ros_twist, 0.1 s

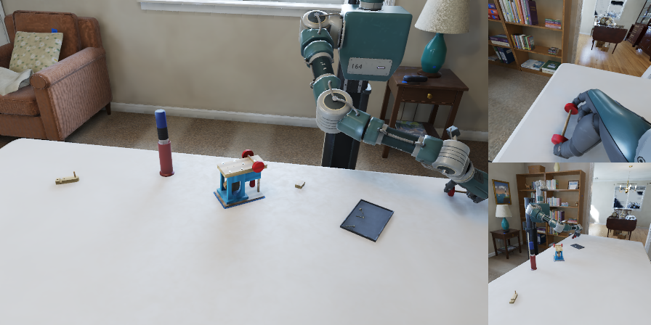R 384 306 23, -50 4 -87, 8 100 0, 54, tips 15 0 124, 15 92 125, 6 44 65, -10 42 58, -21 41 52. Base. Camera 1394 -205 662, -85 -12 -51, -15 99 1

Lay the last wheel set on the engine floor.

twist: {linear: {x: -0.002, y: 0.001, z: 0.023}, angular: {x: 0.00, y: 0.00, z: 0.00}}
gripper: {position: 0.038}
thumb: {thumb_x: 0.000, thumb_y: 0.000, thumb_z: 0.000}
index: {index_x: 0.000, index_y: 0.000, index_z: 0.000}
middle: {middle_x: 0.000, middle_y: 0.000, middle_z: 0.000}
ring: {ring_x: 0.000, ring_y: 0.000, ring_z: 0.000}
little: {little_x: 0.000, little_y: 0.000, little_z: 0.000}
cmd_vel: {linear: {x: 0.000, y: 0.000}, angular: {z: 0.00}}
